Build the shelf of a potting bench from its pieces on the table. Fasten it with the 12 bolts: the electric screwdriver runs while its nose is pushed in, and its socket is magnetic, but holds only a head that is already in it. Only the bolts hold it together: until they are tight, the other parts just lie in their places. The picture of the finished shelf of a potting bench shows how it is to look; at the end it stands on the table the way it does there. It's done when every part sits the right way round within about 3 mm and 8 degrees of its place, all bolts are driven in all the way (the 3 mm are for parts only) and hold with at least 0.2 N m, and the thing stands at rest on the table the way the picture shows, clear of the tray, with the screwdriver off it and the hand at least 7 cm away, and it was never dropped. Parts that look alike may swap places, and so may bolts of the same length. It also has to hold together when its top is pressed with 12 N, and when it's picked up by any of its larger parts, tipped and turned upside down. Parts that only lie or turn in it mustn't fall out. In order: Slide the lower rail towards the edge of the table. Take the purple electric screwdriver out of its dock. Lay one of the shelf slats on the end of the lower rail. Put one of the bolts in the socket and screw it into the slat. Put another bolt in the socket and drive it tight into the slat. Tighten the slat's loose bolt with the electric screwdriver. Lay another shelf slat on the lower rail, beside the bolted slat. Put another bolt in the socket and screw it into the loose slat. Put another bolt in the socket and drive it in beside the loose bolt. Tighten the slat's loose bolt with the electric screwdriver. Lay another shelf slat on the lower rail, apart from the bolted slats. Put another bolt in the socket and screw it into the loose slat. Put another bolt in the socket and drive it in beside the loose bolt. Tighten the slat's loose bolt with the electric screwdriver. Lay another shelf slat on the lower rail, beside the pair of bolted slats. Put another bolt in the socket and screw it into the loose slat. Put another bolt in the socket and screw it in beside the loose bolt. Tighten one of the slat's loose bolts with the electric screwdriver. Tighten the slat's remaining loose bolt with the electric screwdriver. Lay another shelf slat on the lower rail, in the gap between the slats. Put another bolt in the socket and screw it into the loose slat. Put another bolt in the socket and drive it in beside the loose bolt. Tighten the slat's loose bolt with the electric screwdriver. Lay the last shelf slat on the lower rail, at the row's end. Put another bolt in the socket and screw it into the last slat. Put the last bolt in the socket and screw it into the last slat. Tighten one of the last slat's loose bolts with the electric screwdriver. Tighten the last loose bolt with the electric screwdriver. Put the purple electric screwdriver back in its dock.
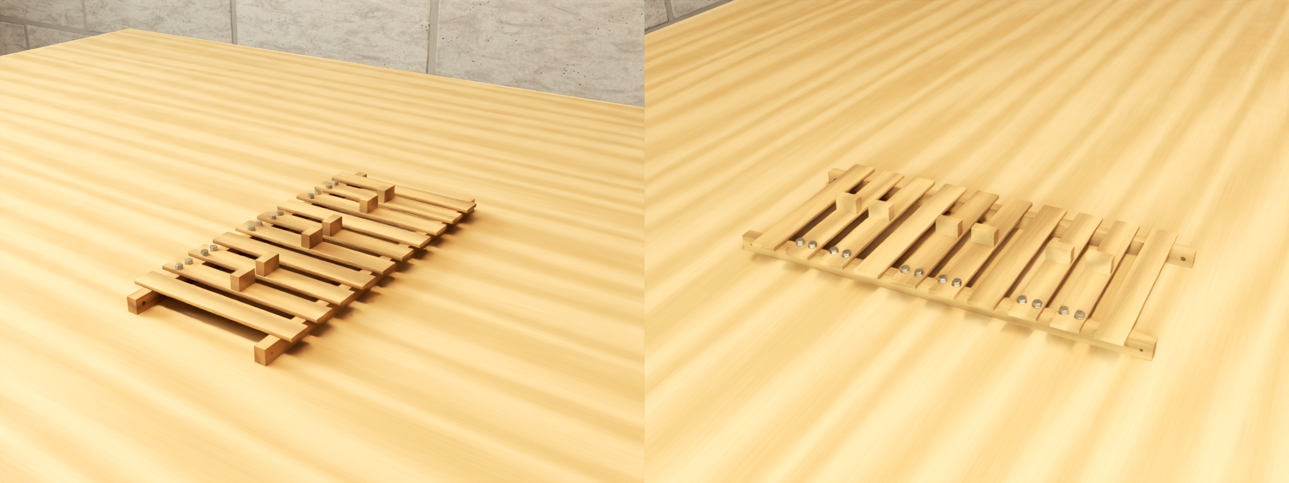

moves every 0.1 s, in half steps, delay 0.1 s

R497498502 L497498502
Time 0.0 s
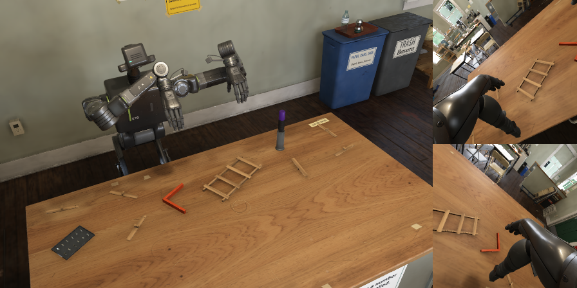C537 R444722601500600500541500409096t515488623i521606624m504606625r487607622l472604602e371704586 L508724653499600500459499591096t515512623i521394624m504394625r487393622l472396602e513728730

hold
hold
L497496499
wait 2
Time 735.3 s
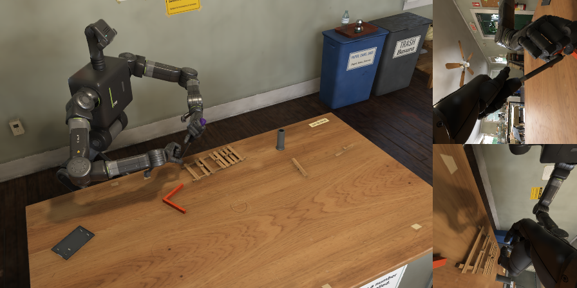C537 R447777604567566533461493592003t517534606i518560608m507544574r490540566l479539560e352740541 L474749600555557438551536578000t565404579i521470575m505473564r489475560l471455574e447732724

hold
L492496493
hold
L506500506501500502500
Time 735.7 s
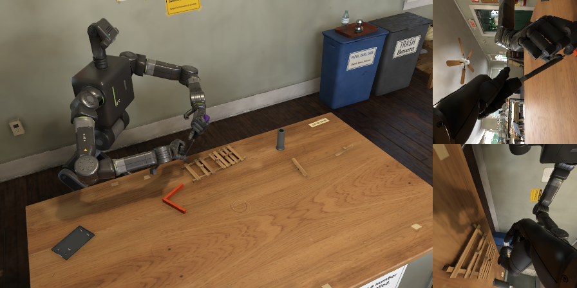C537 R449776607567566535460492591003t517534606i518560608m507544574r490540566l479539560e357739542 L475748603556556439550535579000t565404579i521470575m505473564r489475560l471455574e448732728

hold
hold
hold
hold
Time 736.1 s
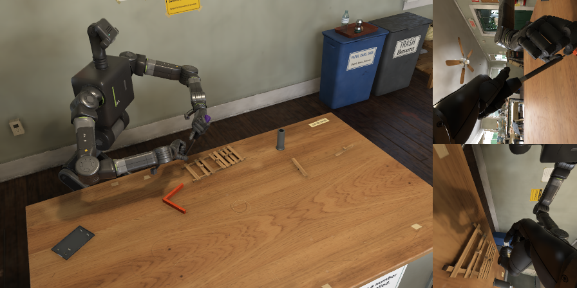C537 R450777607566566535459492591003t517534606i518560608m507544574r490540566l479539560e358740543 L477749604556557440550535579000t565404579i521470575m505473564r489475560l471455574e448731728

hold
L498496504
hold
hold
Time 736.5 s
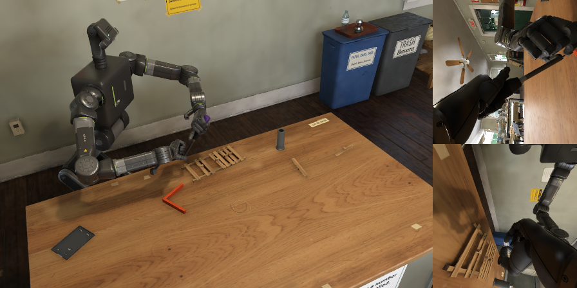C537 R449777607567566535459492591003t517534606i518560608m507544574r490540566l479539560e358740543 L476749604556557440550535579000t565404579i521470575m505473564r489475560l471455574e448731728

hold
hold
hold
hold
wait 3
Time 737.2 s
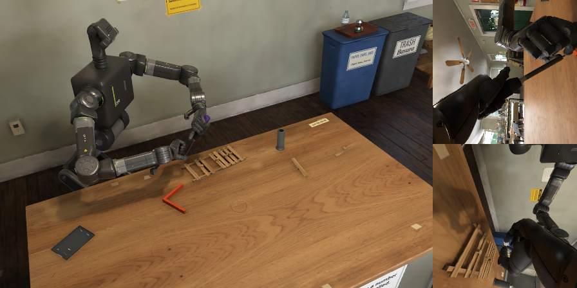C537 R449777607567566535459492591003t517534606i518560608m507544574r490540566l479539560e358740543 L476749604556557440550535579000t565404579i521470575m505473564r489475560l471455574e448731728

hold
hold
hold
hold
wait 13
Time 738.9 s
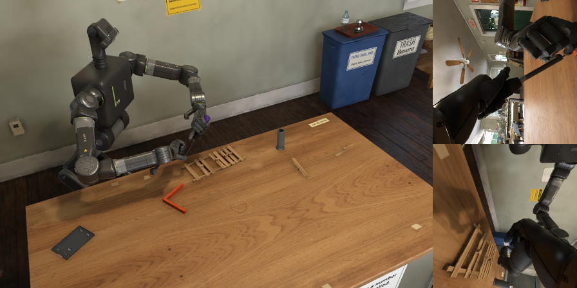C537 R449777607567566535459492591003t517534606i518560608m507544574r490540566l479539560e358740543 L476749604556557440550535579000t565404579i521470575m505473564r489475560l471455574e448731728

R497498502 L499494503
R491504501 L504486507
R484504500 L508478514501500497500
R476492495499504503500 L512482528504496491500
R476482491501510506500 L511494542508494482500
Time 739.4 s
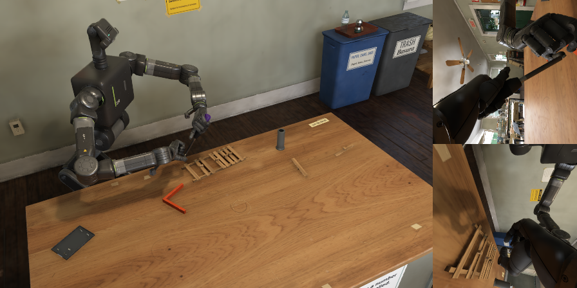C537 R448778607567566535459492591003t517534606i518560608m507544574r490540566l479539560e356740542 L477747605556557440550535579000t565404579i521470575m505473564r489475560l471455574e449730729

R495488491504520514500 L511508554510490473500
R514502496505528520500 L514516564513490467500
R526510501504532523500 L516522567514488464500
R525512499504532523500 L520522570514488464500e478532550
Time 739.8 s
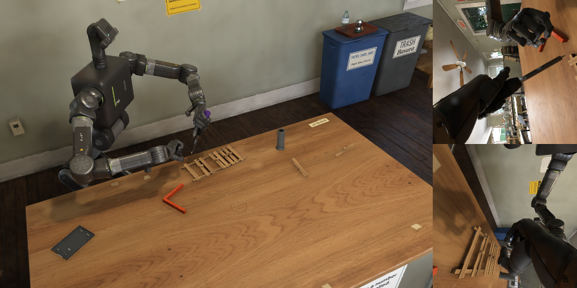C537 R447776605564571529471488595003t517534606i518560608m507544574r490540566l479539560e354737541 L480748614568550447550521584000t565404579i521470575m505473564r489475560l471455574e447733736

R525514499506532522500 L516522572514488464500
R526514501505532520500 L517520569512488465500
R527514503503534521500 L512530560511490471500
R527514503503534521500 L512536544508492477500e467548526
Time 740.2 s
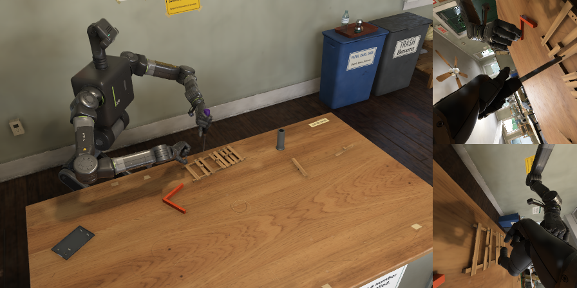C537 R452780604558580518495482598003t517534606i518560608m507544574r490540566l479539560e357737542 L485753628583535457546501589000t565404579i521470575m505473564r489475560l471455574e442741746

R528514500504532523500 L508540525e468550509
R528514500506532522500 L503538510
R527514498506532522500e531490505 L499522503
R525514499506532522500
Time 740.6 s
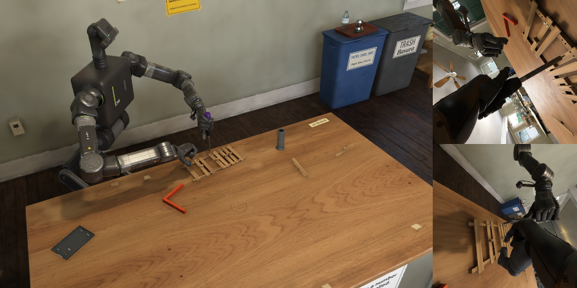C537 R457784603547588508520480596003t517534606i518560608m507544574r490540566l479539560e363737543 L487760634588528461543494590000t565404579i521470575m505473564r489475560l471455574e436749749

R526512501504534523500
R525512504504534523500
R525514504503532521500
R528516500503532521500
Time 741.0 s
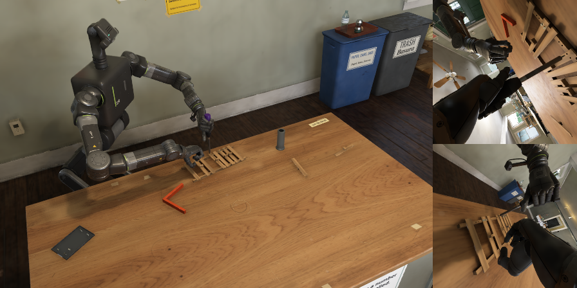C537 R462787603534594502544482588003t517534606i518560608m507544574r490540566l479539560e369736544 L487761634588527461543494590000t565404579i521470575m505473564r489475560l471455574e435750749

R528516500504532523500
R530516499506534522500
R529514497506534522500 L498496501
R527516498504532523500
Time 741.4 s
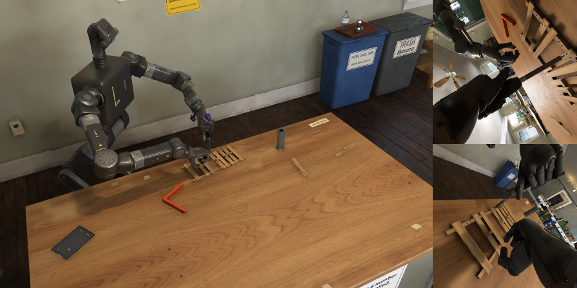C537 R467791603519598499564488576003t517534606i518560608m507544574r490540566l479539560e376737548 L487761634588528461542494590000t565404579i521470575m505473564r489475560l471455574e435750749

R527514498503530521500
R523514500504530519500
R518510499502524515500
R513506499502516511500
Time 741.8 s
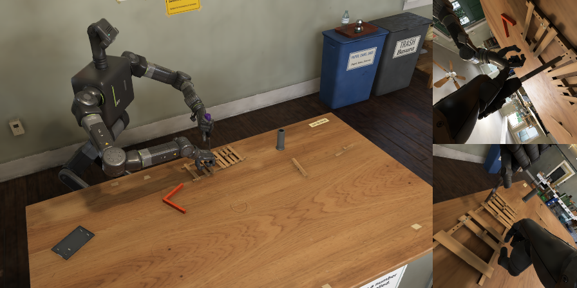C537 R472795602504600500580496560003t517534606i518560608m507544574r490540566l479539560e383738552 L487761634588528461543494590000t565404579i521470575m505473564r489475560l471455574e435750749

hold
hold
hold
hold
R498498501
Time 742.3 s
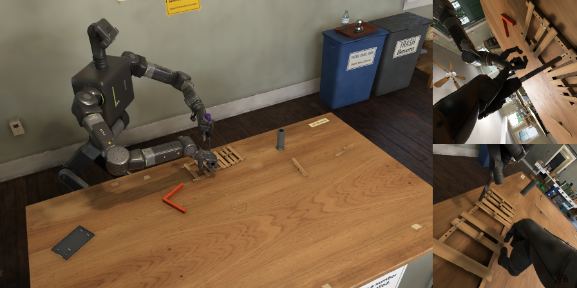C537 R474796602500600501584500554003t517534606i518560608m507544574r490540566l479539560e385738554 L487761634588528461543494590000t565404579i521470575m505473564r489475560l471455574e435750749

hold
hold
hold
hold
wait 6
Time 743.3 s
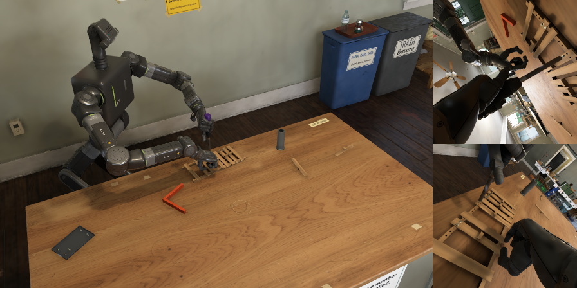C537 R474796602500600501584500554003t517534606i518560608m507544574r490540566l479539560e385738554 L487761634588528461543494590000t565404579i521470575m505473564r489475560l471455574e435750749

hold
hold
hold
hold
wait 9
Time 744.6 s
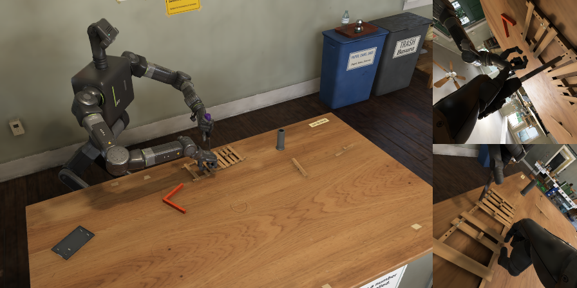C537 R474796602500600501584500554003t517534606i518560608m507544574r490540566l479539560e385738554 L487761634588528461543494590000t565404579i521470575m505473564r489475560l471455574e435750749

hold
hold
hold
hold
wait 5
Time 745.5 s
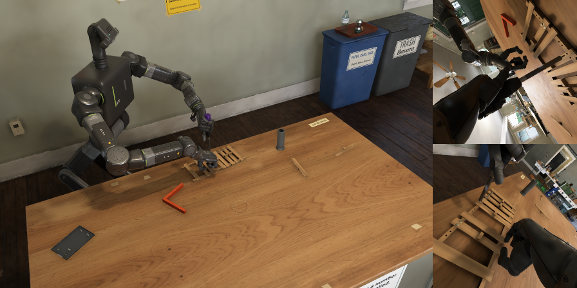C537 R474796602500600501584500554003t517534606i518560608m507544574r490540566l479539560e385738554 L487761634588528461543494590000t565404579i521470575m505473564r489475560l471455574e435750749

hold
hold
hold
hold
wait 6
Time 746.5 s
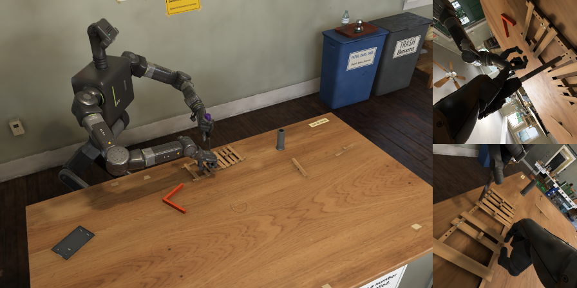C537 R474796602500600501584500554003t517534606i518560608m507544574r490540566l479539560e385738554 L487761634588528461543494590000t565404579i521470575m505473564r489475560l471455574e435750749

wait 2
L499502498e494510494
L498506497
L498508497
L497506499e492516493
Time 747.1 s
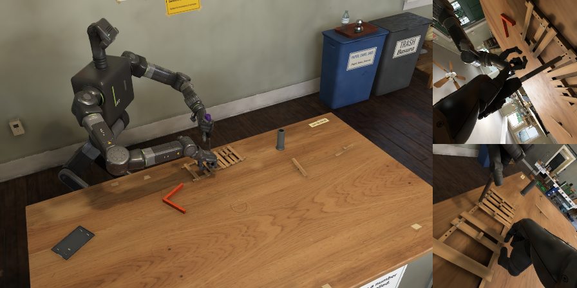C537 R474796602500600501584500554003t517534606i518560608m507544574r490540566l479539560e385738554 L487762634588528461543494590000t565404579i521470575m505473564r489475560l471455574e434752748

L498504501
L497502502
L498498501
hold
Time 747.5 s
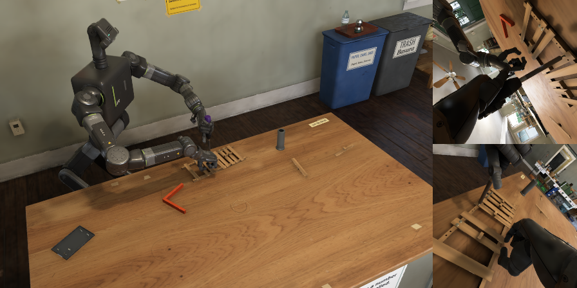C537 R474796602500600501584500554003t517534606i518560608m507544574r490540566l479539560e385738554 L487764634588528461543494590000t565404579i521470575m505473564r489475560l471455574e433754748

hold
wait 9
L500500500
L502500499
L502500499
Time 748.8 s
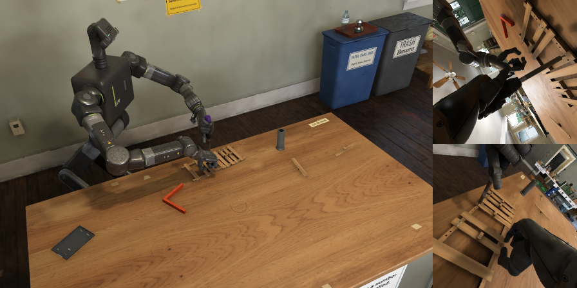C537 R474796602500600501584500554003t517534606i518560608m507544574r490540566l479539560e385738554 L487764633588528461543494590000t565404579i521470575m505473563r489475560l471455574e433754747

hold
hold
hold
L498500501
L497500502
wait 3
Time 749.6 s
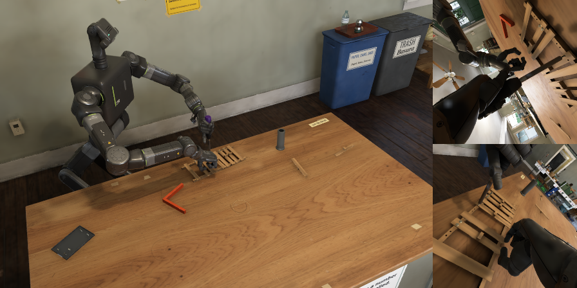C537 R474796602500600501584500554003t517534606i518560608m507544574r490540566l479539560e385738554 L487764633587528461543494590000t565404579i521470575m505473563r489475560l471455574e433754747

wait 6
L497498502
L498498504
L499498503
L502498503
L504498502
hold
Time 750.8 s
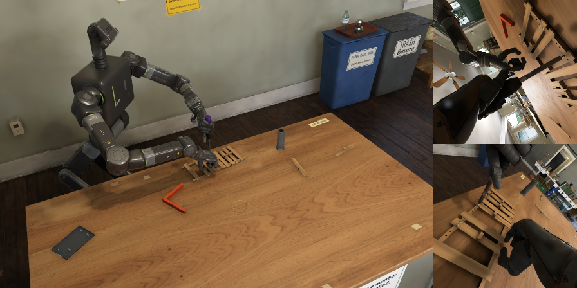C537 R474796602500600501584500554003t517534606i518560608m507544574r490540566l479539560e385738554 L488764634587528461543494590000t564404579i521470575m505473563r489475560l471455574e433754747

L501498502
L498496501
L496498500
hold
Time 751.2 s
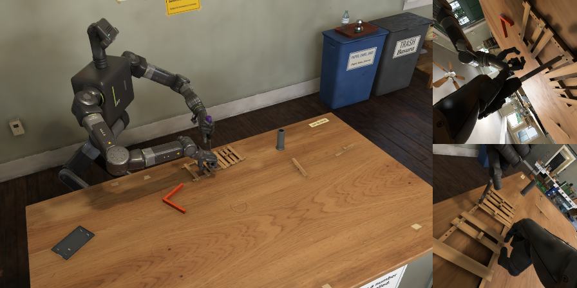C537 R474796602500600501584500554003t517534606i518560608m507544574r490540566l479539560e385738554 L488764634588528461543494590000t564404579i521470575m505473564r489475560l471455574e433754747

hold
hold
hold
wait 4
L496496500
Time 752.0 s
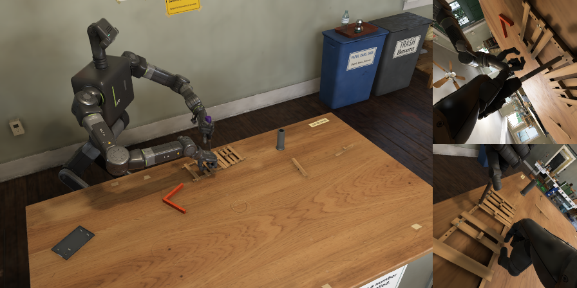C537 R474796602500600501584500554003t517534606i518560608m507544574r490540566l479539560e385738554 L488764634588528461543494590000t565404579i521470575m505473563r489475560l471455574e433754747

L493498500
L490500499
L493502500
L497502499
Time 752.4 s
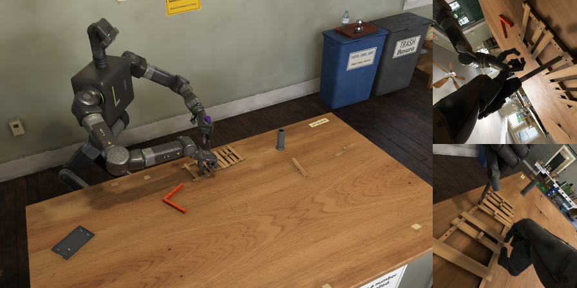C537 R474796602500600501584500554003t517534606i518560608m507544574r490540566l479539560e385738554 L487765633588527461543494590000t565404579i521470575m505473563r489475560l471455574e432755747

L500502500
L500504500
hold
hold
hold
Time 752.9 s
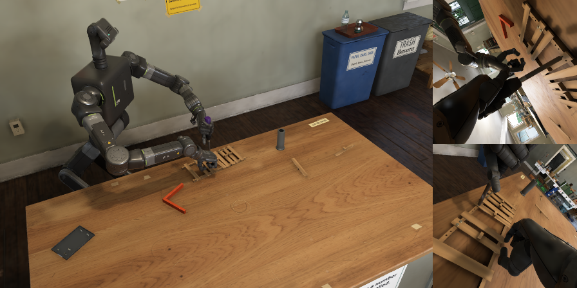C537 R474796602500600501584500554003t517534606i518560608m507544574r490540566l479539560e385738554 L487765633588528460543494590000t565404579i521470574m505473563r489475560l471455574e432755747

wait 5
L498500501
L498498501
hold
L499498503
hold
L499498505
L496500505
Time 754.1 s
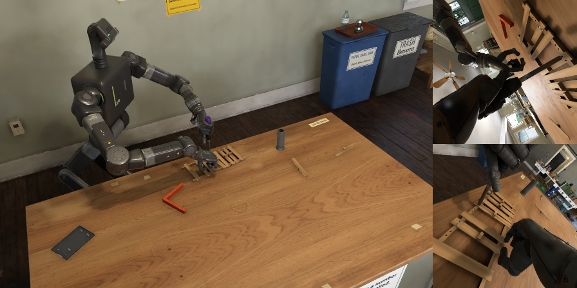C537 R474796602500600501584500554003t517534606i518560608m507544574r490540566l479539560e385738554 L487765633587528461543494590000t564404579i521470575m505473563r489475560l471455574e432755747

hold
L494500501
L497498499
L499498498
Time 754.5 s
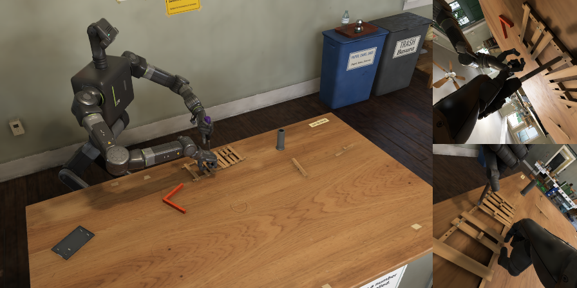C537 R474796602500600501584500554003t517534606i518560608m507544574r490540566l479539560e385738554 L487765633588528461543494590000t564404579i521470575m505473563r489475560l471455574e432755747

L502498499
L503498501
L503498505
hold
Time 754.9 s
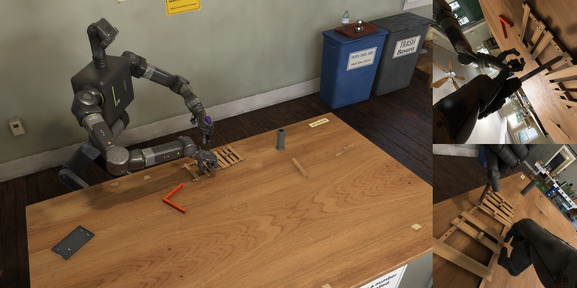C537 R474796602500600501584500554003t517534606i518560608m507544574r490540566l479539560e385738554 L487765633587528461543494590000t564404579i521470574m505473563r489475560l471455574e432755747

L500496507
L496496505
L493496504
L493496500
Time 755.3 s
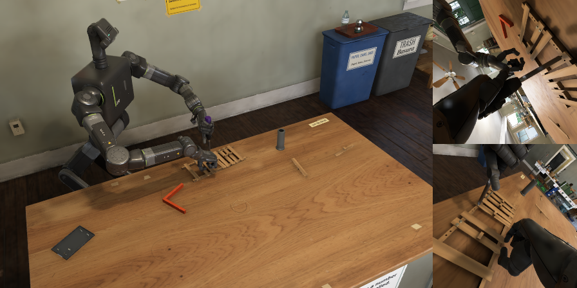C537 R474796602500600501584500554003t517534606i518560608m507544574r490540566l479539560e385738554 L487765634588528461543494590000t564404579i521470575m505473563r489475560l471455574e432755748

L497496499
L499496498
L502500499e506492499
L502504499
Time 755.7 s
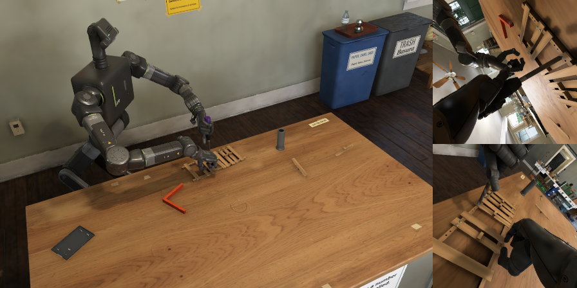C537 R474796602500600501584500554003t517534606i518560608m507544574r490540566l479539560e385738554 L487765634588528461542494590000t564404579i521470575m505473563r489475560l471455574e432756747

L503506501
L501508502
hold
hold
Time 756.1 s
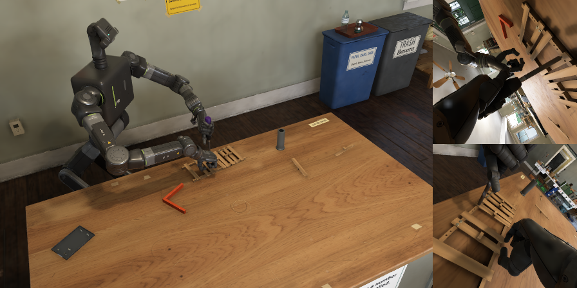C537 R474796602500600501584500554003t517534606i518560608m507544574r490540566l479539560e385738554 L487766633587528461543494590000t564404579i521470574m505473563r489475560l471455574e432755747

L498506501
hold
hold
hold
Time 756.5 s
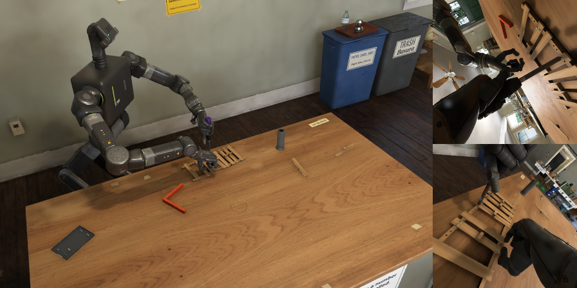C537 R474796602500600501584500554003t517534606i518560608m507544574r490540566l479539560e385738554 L487766633587528461543494590000t564404579i521470574m505473563r489475560l471455574e432755747

hold
hold
hold
L499502503
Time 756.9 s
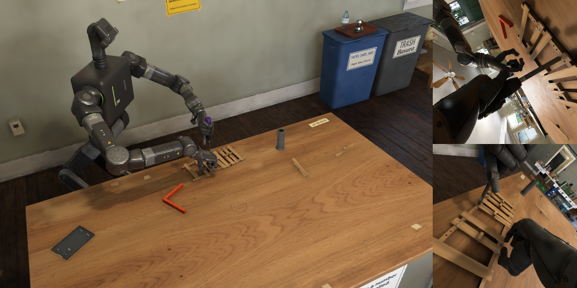C537 R474796602500600501584500554003t517534606i518560608m507544574r490540566l479539560e385738554 L487766633587528461543494590000t564404579i521470574m505473563r489475560l471455574e432755747

L499498503
L497496502
L497496502
hold
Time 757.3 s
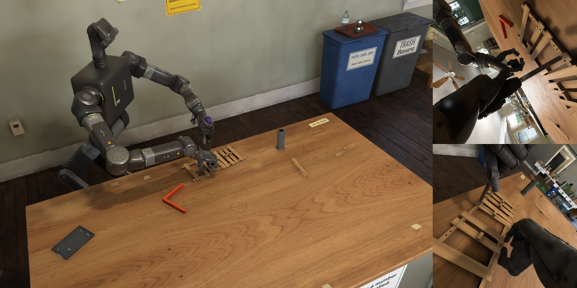C537 R474796602500600501584500554003t517534606i518560608m507544574r490540566l479539560e385738554 L487765633587528461543494590000t564404579i521470574m505473563r489475560l471455574e432755747

hold
L497498502
hold
hold
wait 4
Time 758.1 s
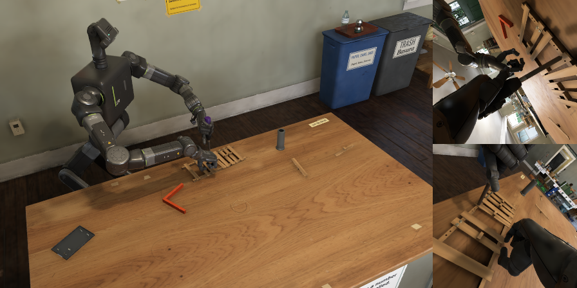C537 R474796602500600501584500554003t517534606i518560608m507544574r490540566l479539560e385738554 L487765634588528461543494590000t564404579i521470574m505473563r489475560l471455574e432755747

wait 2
L502498499501500502500
L508498498502500508500
L518502494505500516500
L527508494504500523500e535454489
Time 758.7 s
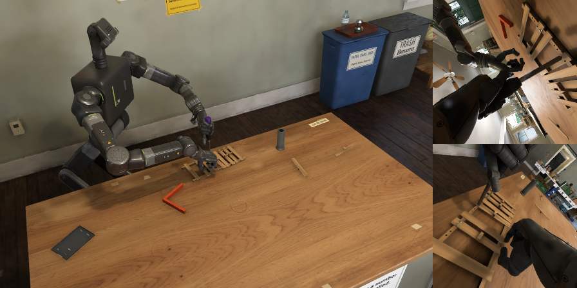C537 R474796602500600501584500554003t517534606i518560608m507544574r490540566l479539560e385738554 L488766633587530461543494590000t564404579i521470574m505473563r489475560l471455574e433754747

L533512493505500529500
L538514494507500533500
L540518493508500534500
L541520495509500536500
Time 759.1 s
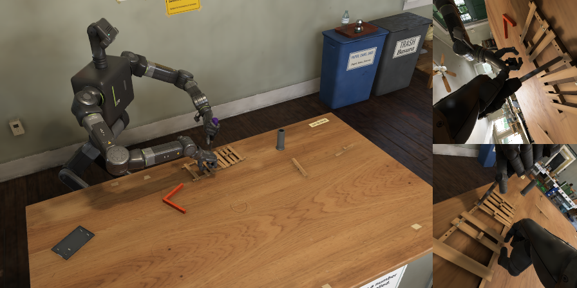C537 R474796602500600501584500554003t517534606i518560608m507544574r490540566l479539560e385738554 L494768632580546462543498590000t564404579i521470574m505473563r489475560l471455574e440744744

L541522495508500534500
L535522493506500531500
L527518494506500527500e512488461
L516512495504500519500
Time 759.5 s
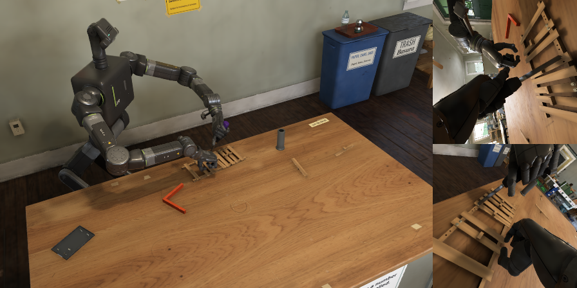C537 R474796602500600501584500554003t517534606i518560608m507544574r490540566l479539560e385738554 L501774630567566466543503590000t564403579i521470574m505473563r489475560l471455574e445737736

L508500498502500511500
L502486499
L497472499
L496462498
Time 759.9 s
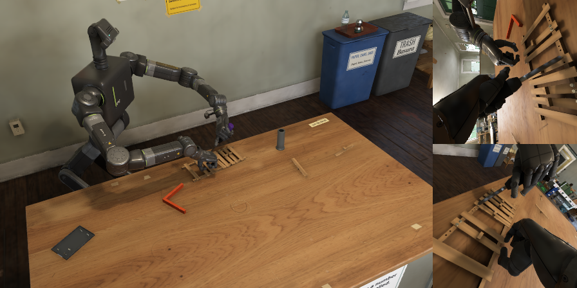C537 R474796602500600501584500554003t517534606i518560608m507544574r490540566l479539560e385738554 L504776630560573467543506590000t564404579i521470574m505473563r489475560l471455574e447736732

L496460500
L496464500
L497474502
L497486502
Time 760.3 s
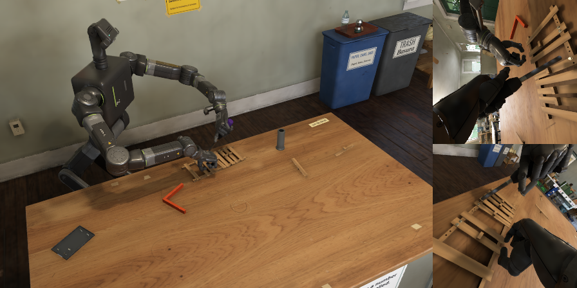C537 R474796602500600501584500554003t517534606i518560608m507544574r490540566l479539560e385738554 L503769629561572467543506590000t564404579i521470574m505473563r489475560l471455574e448733733

hold
hold
hold
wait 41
B495495493
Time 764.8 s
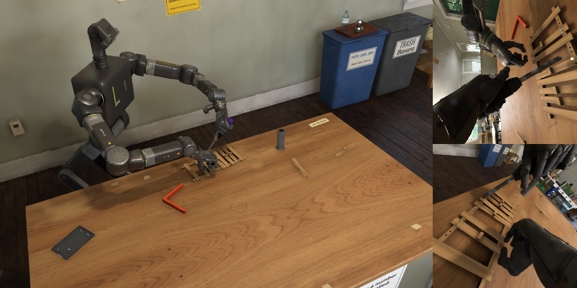C537 R474796602500600501584500554003t517534606i518560608m507544574r490540566l479539560e385738554 L503768629561572467543506590000t564404579i521470574m505473563r489475560l471455574e448732733

B486486479
B476475462
B467466449
B459460439
